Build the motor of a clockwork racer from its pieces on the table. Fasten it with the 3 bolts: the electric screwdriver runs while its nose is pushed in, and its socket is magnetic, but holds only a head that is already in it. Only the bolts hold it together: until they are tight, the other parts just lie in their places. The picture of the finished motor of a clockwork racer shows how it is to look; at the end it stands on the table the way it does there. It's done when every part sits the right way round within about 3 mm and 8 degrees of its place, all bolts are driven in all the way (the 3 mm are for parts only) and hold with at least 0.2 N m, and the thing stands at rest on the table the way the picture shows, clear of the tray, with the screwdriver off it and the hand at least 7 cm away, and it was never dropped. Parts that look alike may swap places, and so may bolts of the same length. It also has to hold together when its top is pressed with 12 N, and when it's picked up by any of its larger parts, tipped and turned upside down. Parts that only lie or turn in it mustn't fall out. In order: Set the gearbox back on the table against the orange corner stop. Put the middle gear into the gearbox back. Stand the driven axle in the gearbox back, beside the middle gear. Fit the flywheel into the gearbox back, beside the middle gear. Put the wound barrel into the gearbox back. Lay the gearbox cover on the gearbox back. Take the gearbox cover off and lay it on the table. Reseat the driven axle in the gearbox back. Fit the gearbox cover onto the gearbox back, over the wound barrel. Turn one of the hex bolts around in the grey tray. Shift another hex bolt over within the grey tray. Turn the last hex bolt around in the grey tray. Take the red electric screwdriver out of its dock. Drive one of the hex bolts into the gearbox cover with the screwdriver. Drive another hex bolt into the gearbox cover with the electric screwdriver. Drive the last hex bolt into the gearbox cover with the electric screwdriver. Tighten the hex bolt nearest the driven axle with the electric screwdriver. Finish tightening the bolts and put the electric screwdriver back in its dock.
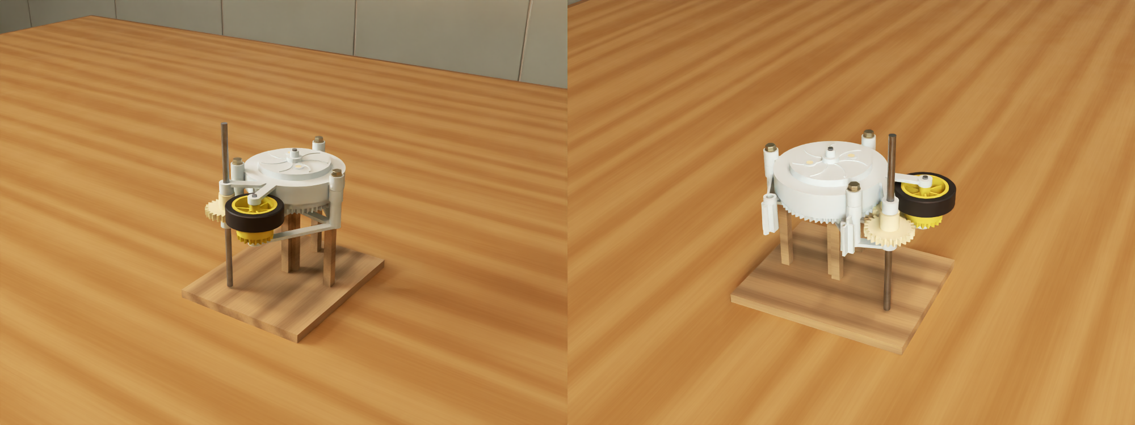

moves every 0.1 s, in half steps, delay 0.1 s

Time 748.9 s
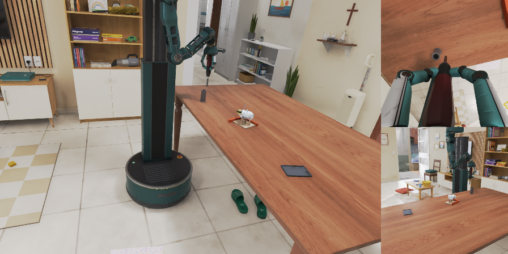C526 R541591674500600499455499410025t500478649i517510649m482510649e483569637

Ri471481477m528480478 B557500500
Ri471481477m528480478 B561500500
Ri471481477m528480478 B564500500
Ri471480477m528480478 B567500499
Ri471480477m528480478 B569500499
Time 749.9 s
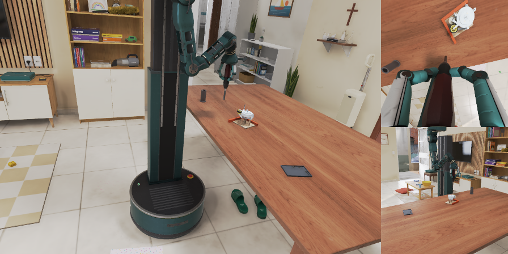C526 R564591607500600500455500411025t500478649i517510649m482510649e505569572

Ri471480477m528480478 B549500500
Ri471480477m528480478 B542500500
Ri471480477m528480478 B535500500
Ri471480477m528480478 B526500500
Ri471480477m528480478 B517500500
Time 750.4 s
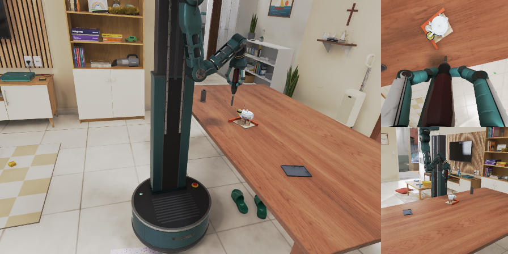C526 R572591586500600500455500411025t500478649i517510649m482510649e513569548

Ri471480477m528480478 B507500500
Ri471480477m528480478
Ri471480477m528480478
Ri471480477m528480478
Ri471480477m528480478
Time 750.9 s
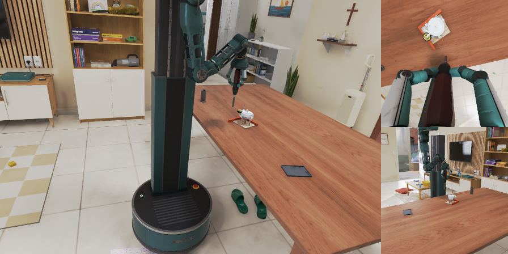C526 R573591583500600500455500411025t500478649i517510649m482510649e515569544

Ri471480477m528480478
Ri471480477m528480478
Ri471480477m528480478
Ri471480477m528480478
Ri471480477m528479478
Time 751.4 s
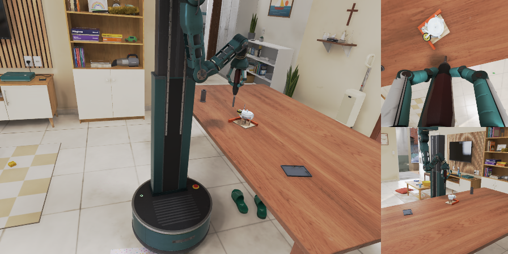C526 R573591582500600500455500411025t500478649i517510649m482510649e515569544

Ri471480477m528479478
Ri471480477m528479478
Ri471480477m528479478
R502498496i471480477m528479478
R513496483496504496500i471480477m528479478
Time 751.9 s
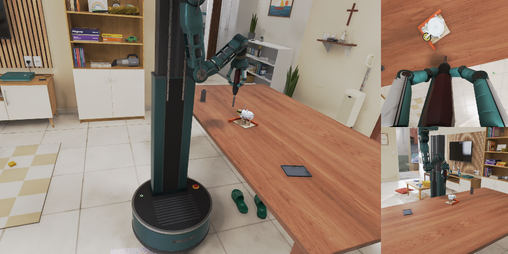C526 R573591582500600500455500411025t500478649i517510649m482510649e515569544

R526494466491510489500i471480477m528479478
R542494449487514485500i471480477m528479478
R551496435483516483500i471480477m528479478
R555496428477518480500t500527484i471480477m528479478
R559496426473516480500i471480478m527479479
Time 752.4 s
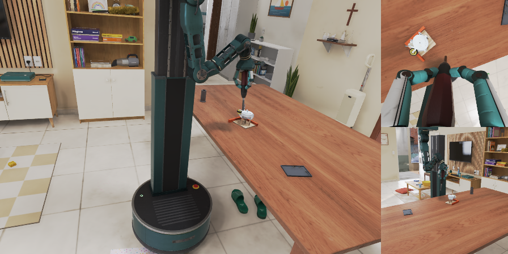C526 R583590569511599488445496416025t500478649i517510649m482510649e516569543

R559498426471514480500i471480478m527479479
R559500424469512480500i472480478m527479479
R560500422467512480500i472480477m527479478
R561500424467510482500i472480477m527479478
R561502424465508484500i472480478m527479479
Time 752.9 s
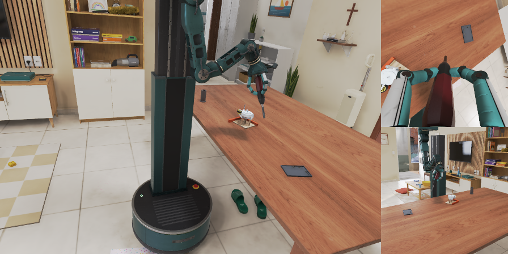C526 R600590547524588459433485427025t500477649i517510649m482510649e518569542

R562504422463506485500i472480478m527479479
R559504424461502485500i472480478m527479479
R556504422461500487500i472480478m527479479
R556504420461500489500t500528484i472480478m527479479
R556504422461498491500i472480478m527479479
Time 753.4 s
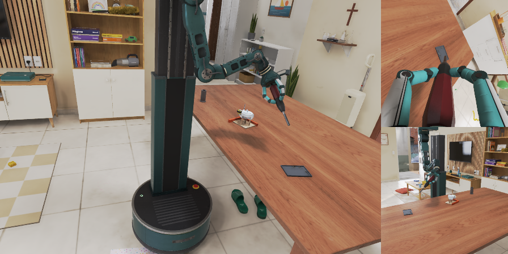C526 R617592525532565431428469438025t500477649i517510649m482510649e523567542

R549506427462496493500i472480478m527479479
R542506437466496496500i472480478m527479479
R534504450472496498500i472480478m527479479
R525500464480496499500i472480478m527479479
R513498483i472480478m527479479
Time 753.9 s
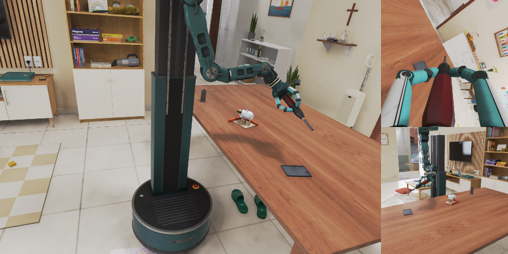C526 R629593507535540416428454448025t500477649i517510649m482510649e529565540

Ri472480478m527479479
Ri472480478m527479479
Ri472480478m527479479
Ri472480478m527479479
Ri472480478m527479479
R498504500i472480478m527479479
R498516500i473480478m527479479e500518500
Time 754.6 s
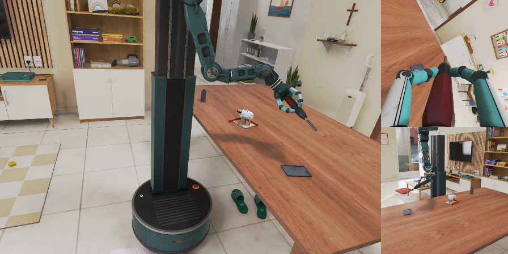C526 R630593505536538415428453448025t500477649i517510649m482510649e530565540

R498528500i473480478m527479479e500534500
R500538500i473480478m527479479e500544500
R500544500i473480478m527479479e500550500
R500554500i473480478m527479479e500558500
R500560502i473480478m527479479e500568500
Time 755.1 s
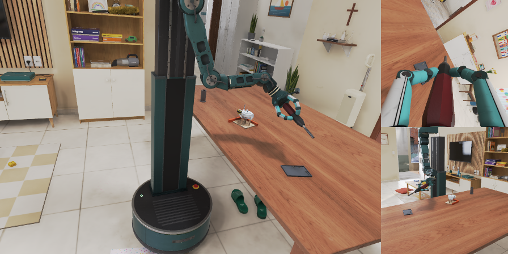C526 R630603505536538415428453448025t500477649i517510649m482510649e530574540

R498566502i473480478m527479479e500578500
R498568502t500528483i473480478m527479479e500590500
R500566500i473480478m527479479e502598500
R500564500i473480478m526479479e502608500
R500560500i473480478m526479479e502614500
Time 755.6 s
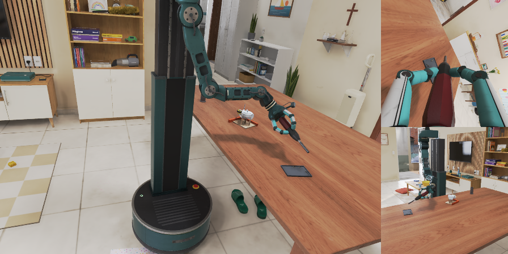C526 R630622505537538415428454448025t500477649i517510649m482510649e530586540

R500554500i473480478m526479479e502616500
R502544500i473480478m526478479e504614500
R502534502i473480478m526478479e504608500
R502524502i473480478m526478479e504596502
R500512502t500529483i473480479m526478479e502580500
